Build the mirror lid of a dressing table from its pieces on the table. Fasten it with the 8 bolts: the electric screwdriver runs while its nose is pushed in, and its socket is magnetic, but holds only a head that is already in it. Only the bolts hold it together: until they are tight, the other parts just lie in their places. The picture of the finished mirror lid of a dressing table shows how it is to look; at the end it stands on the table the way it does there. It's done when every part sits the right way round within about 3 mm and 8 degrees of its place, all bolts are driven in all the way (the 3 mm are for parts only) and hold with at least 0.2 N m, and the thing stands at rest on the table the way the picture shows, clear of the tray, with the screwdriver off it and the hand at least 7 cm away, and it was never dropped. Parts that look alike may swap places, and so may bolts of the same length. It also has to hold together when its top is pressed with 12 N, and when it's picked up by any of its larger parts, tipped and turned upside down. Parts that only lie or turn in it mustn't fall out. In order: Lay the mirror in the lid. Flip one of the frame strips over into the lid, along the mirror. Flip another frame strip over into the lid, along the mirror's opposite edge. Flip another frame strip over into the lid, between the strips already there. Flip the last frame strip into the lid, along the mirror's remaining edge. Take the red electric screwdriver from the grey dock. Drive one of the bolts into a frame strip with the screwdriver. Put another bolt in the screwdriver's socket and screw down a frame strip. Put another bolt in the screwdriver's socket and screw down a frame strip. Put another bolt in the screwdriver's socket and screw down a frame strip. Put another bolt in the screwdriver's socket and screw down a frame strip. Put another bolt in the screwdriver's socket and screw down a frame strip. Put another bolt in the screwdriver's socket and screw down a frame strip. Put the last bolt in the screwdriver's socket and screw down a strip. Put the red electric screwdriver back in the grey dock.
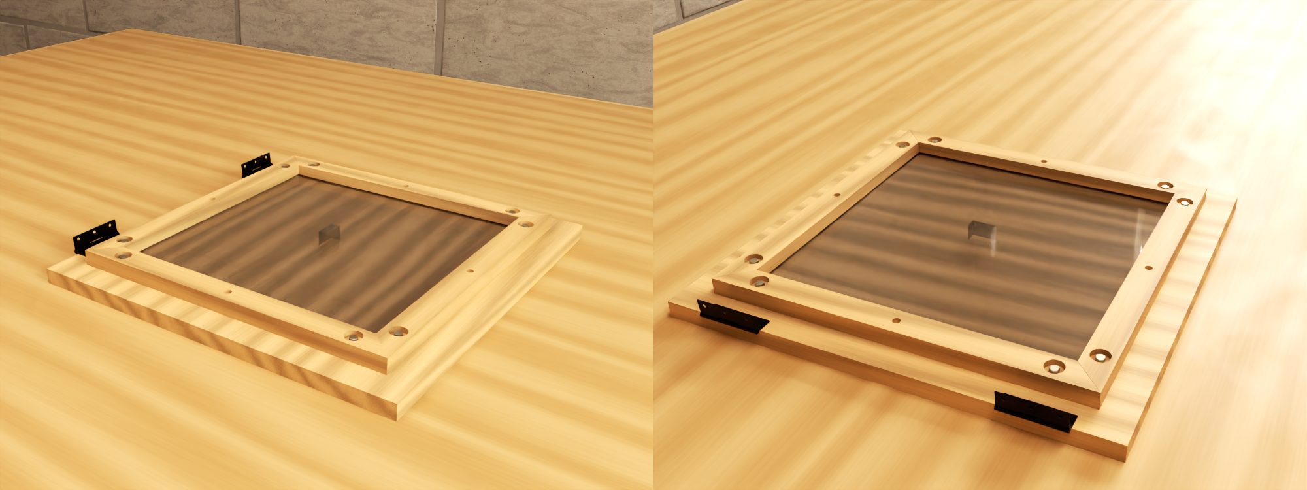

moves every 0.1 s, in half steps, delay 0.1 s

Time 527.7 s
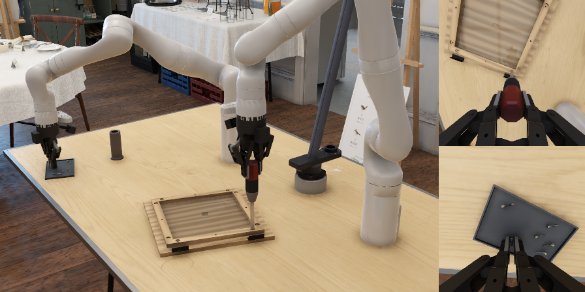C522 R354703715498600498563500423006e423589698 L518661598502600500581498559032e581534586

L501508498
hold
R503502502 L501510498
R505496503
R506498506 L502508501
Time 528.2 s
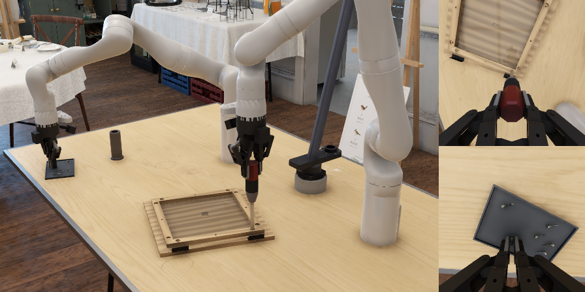C522 R354703715498600498563500423006e423588698 L518661598502600500581498559032e581534586

R504500505500500500515
R503504502500500500504 L500508500
L501510498
hold
hold
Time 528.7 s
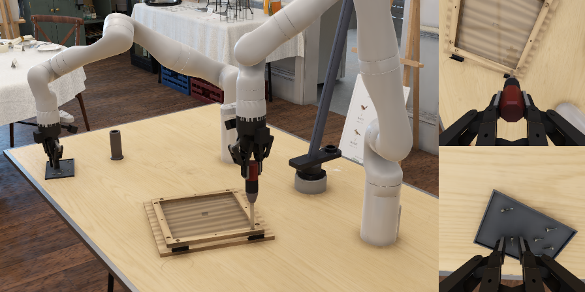C522 R355703716498600498563500423016e423588698 L518661598502600500581498559032e581534586

hold
hold
hold
hold
R500500500
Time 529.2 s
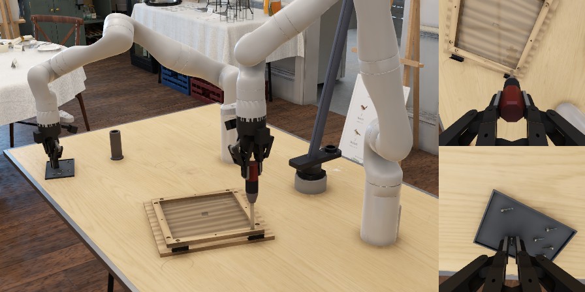C522 R355703716498600498563500423010e423588698 L518661598502600500581498559032e581534586

R497498498 L500510500
R493498496
R492498493
R494500494
R497504496
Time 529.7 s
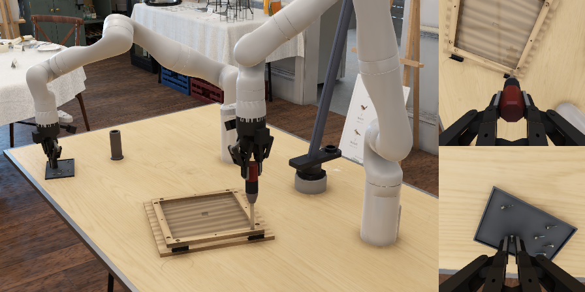C522 R354703715498600499563500423010e423588698 L518662598502600500581498559032e581534586

hold
R500504500500500500490
hold
L503508499
hold
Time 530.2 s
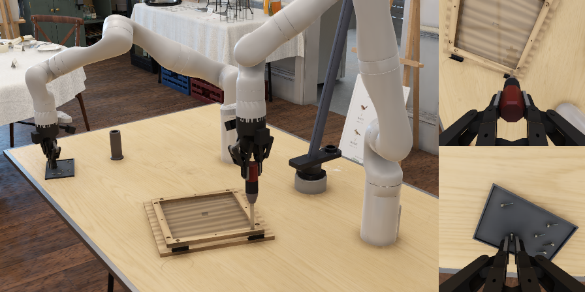C522 R354703715498600499564500423002e423589698 L518662598502600500581498559032e580534586

R500498500
hold
hold
R500504500 L503508499
hold
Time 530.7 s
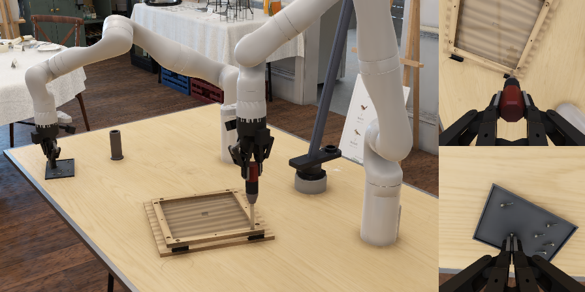C522 R354703715498600499564500423002e423589698 L519662598502600500581498559032e581534586

L501508498
hold
hold
L502508501
hold
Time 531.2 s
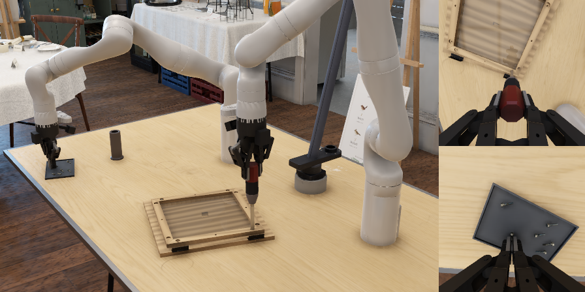C522 R354703715498600499563500423002e423589698 L519662598502600500580498559032e581534585

hold
hold
hold
hold
hold
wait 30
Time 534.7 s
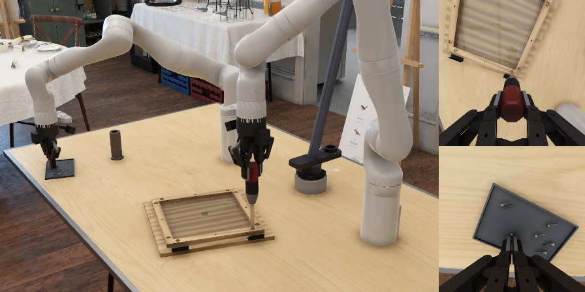C522 R354703715498600499563500423002e423589698 L519662598502600500581498559032e581534586

hold
hold
hold
hold
hold
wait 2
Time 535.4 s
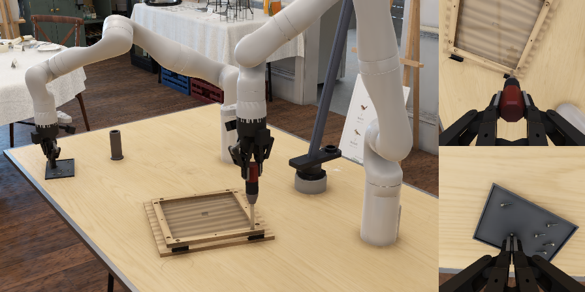C522 R354703715498600499563500423002e423589698 L519662598502600500581498559032e581534586

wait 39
R502500501
R502482501 L501500498
R503462499500496500500 L501494498
R508442490497484498500 L502492501
R522446480492472493500 L502488501
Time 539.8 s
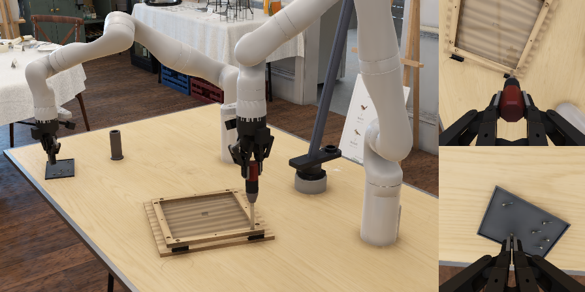C522 R354698715498600498566500425002e424586698 L519661598502600500581498559032e581534586

R532468475490460492500 L500480500
R539488467486452492500 L500474500
R543500464483448493500 L492466502
R542494466482448495500 L480452507
R543494464482448495500 L456444517
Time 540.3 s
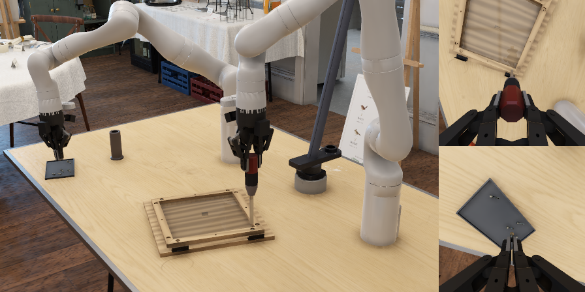C522 R365691705508599486592487463002e428577704 L517653598502600500581499559032e585533586

R544498463481446496500 L434442525
R543496464479446500500 L420448529
R545498465478448499500 L416454531
R542498466478450499500 L414466532
R541496468477450501500 L412474531
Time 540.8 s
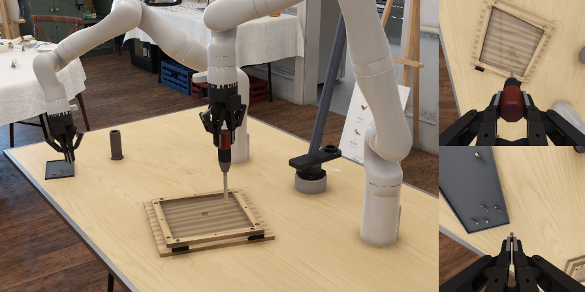C522 R376691696518595476598484510002e429574708 L499641605502600500581498559032e573536586

R545496465475448504500 L413482529
R543496464474450506500 L415486528
R542496462474452506500 L420488529
R543496464472452505500 L424490526
R545496465471452507500 L440490522
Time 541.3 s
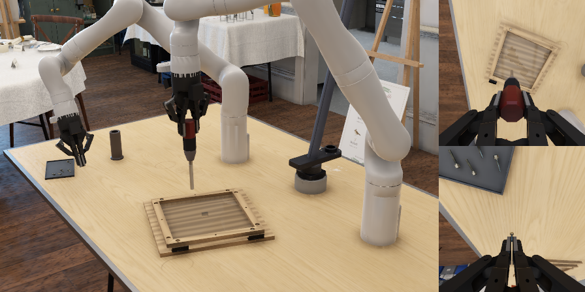C522 R388690686528589465582496557002e429571715 L476636613502600500581498559032e552545588

R542496466470452509500 L459494516
R544496463469454510500 L479494509
R543496464468454512500
R542498466467456514500
R542496466467458514500
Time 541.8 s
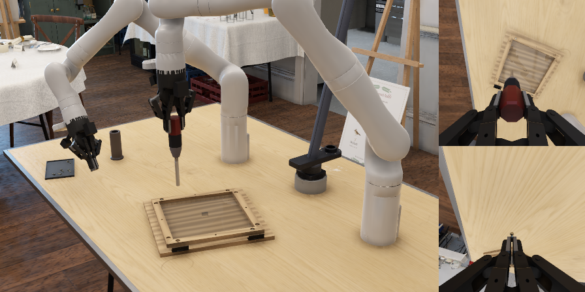C522 R400689677538581456549523584002e429571722 L468636616502600500581498559032e543551591

R544496467466458516500
R542494466463458516500 L500498500
R540496465463460516500
R542496466463462516500
R543496464462462518500
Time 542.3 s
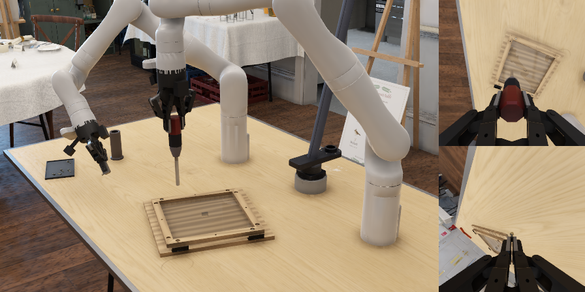C522 R413687667546570446505559581002e426574732 L468635616502600500581498559032e543550591

R542496466462464520500
R543496464462464520500
R542496466461466522500
R542496466460468523500
R542496466460468523500
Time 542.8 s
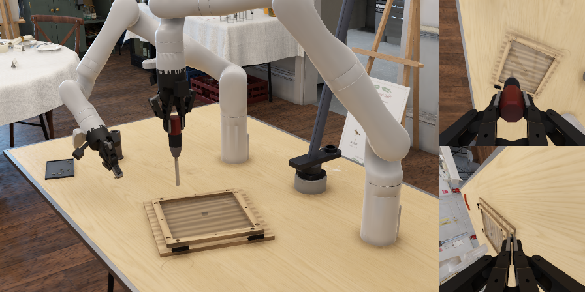C522 R423687658552561440471579554002e423579739 L468635616502600500581498559032e543550591

R542496466460470523500
R542494466457472524500
R542494466457474524500
R540494465458474527500
R540494465458476527500
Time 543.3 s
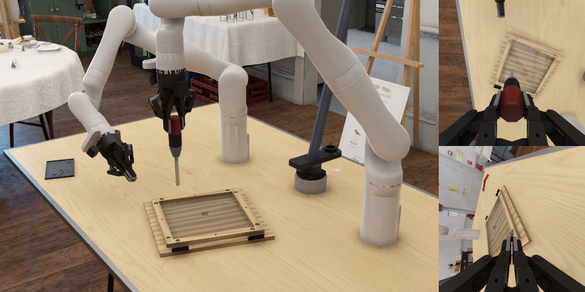C522 R434685649557548433442581510002e419589747 L468635616502600500581498559032e543550591

R540494465456478526500
R542494466455478528500
R545494465455480528500
R542496466455482528500
R542498466454484529500
